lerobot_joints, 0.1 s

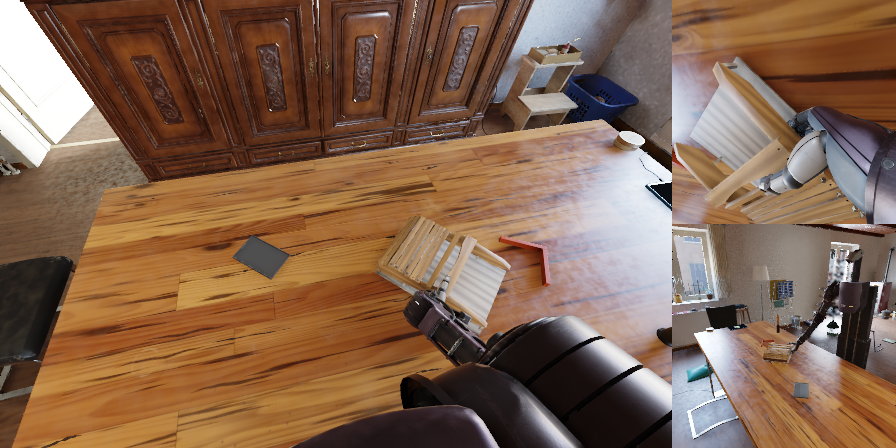R joints -19 27 -7 92 -17 -63 -96, 304 -420 63, 48 -84 -24, -16 18 -97, 64, tips 13 1 104, 17 78 105, 4 78 105, -10 78 102, -23 79 90. Torso joints 832. Base. Head -24 53. Camera 117 -33 784, 55 -24 -80, -41 -91 0
{"j1.pos": -18.7, "j2.pos": 27.5, "j3.pos": -6.9, "j4.pos": 92.4, "j5.pos": -17.5, "j6.pos": -62.8, "j7.pos": -96.3, "grip.pos": 80, "thumb_x.pos": 12.7, "thumb_y.pos": 0.9, "thumb_z.pos": 104.4, "index_x.pos": 17.5, "index_y.pos": 77.9, "index_z.pos": 105.1, "middle_x.pos": 3.5, "middle_y.pos": 77.9, "middle_z.pos": 105.2, "ring_x.pos": -10.2, "ring_y.pos": 78.4, "ring_z.pos": 102.2, "little_x.pos": -23.0, "little_y.pos": 78.6, "little_z.pos": 90.4, "t1.pos": 831.5, "forward.pos": 0.0, "left.pos": 0.0, "turn_left.pos": 0.0, "pan.pos": -24.0, "tilt.pos": 53.1}

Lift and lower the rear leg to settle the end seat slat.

{"j1.pos": -16.9, "j2.pos": 27.3, "j3.pos": -8.0, "j4.pos": 91.9, "j5.pos": -17.9, "j6.pos": -66.7, "j7.pos": -98.3, "grip.pos": 80, "thumb_x.pos": 12.8, "thumb_y.pos": 0.7, "thumb_z.pos": 104.3, "index_x.pos": 17.5, "index_y.pos": 77.9, "index_z.pos": 105.1, "middle_x.pos": 3.5, "middle_y.pos": 77.7, "middle_z.pos": 105.1, "ring_x.pos": -10.3, "ring_y.pos": 78.3, "ring_z.pos": 102.2, "little_x.pos": -23.3, "little_y.pos": 79.5, "little_z.pos": 90.4, "t1.pos": 831.5, "forward.pos": 0.0, "left.pos": 0.2, "turn_left.pos": 0.0, "pan.pos": -24.0, "tilt.pos": 53.1}
